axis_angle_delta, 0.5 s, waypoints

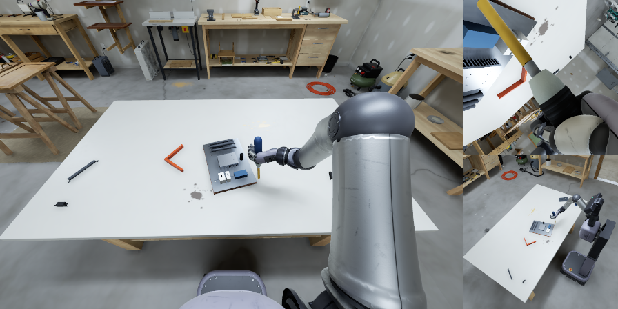R 563 -92 959, 90 37 -23, -42 87 -26, 0, tips 14 56 98, 18 61 105, 4 31 100, -10 46 101. Base. Head 0 50. Camera 129 -2 1434, 65 0 -76, 0 -100 0

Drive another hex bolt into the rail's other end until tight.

position: 4.8 1.4 -1.4; rotation: 0.80 -0.59 0.01 9.3; thumb: 0.3 1.3 -0.8; index: 0.0 -0.8 -0.2; middle: 0.0 -0.2 -0.1; ring: -0.1 -0.1 -0.1
base: 0.0 0.1 0.0
